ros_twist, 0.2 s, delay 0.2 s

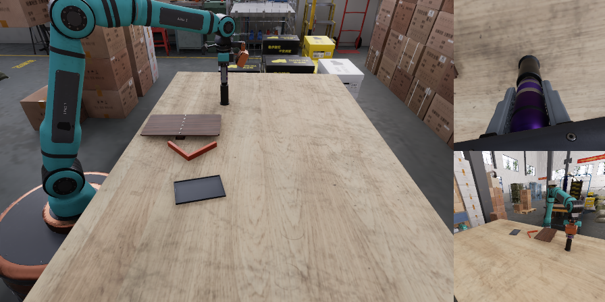R 748 301 128, 0 1 -100, 13 99 1, 33. Base. Camera 601 -899 572, 11 81 -58, 99 -14 -1

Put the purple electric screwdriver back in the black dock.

twist: {linear: {x: 0.000, y: 0.000, z: 0.000}, angular: {x: 0.00, y: 0.00, z: 0.00}}
gripper: {position: 0.000}
cmd_vel: {linear: {x: 0.000, y: 0.000}, angular: {z: 0.00}}
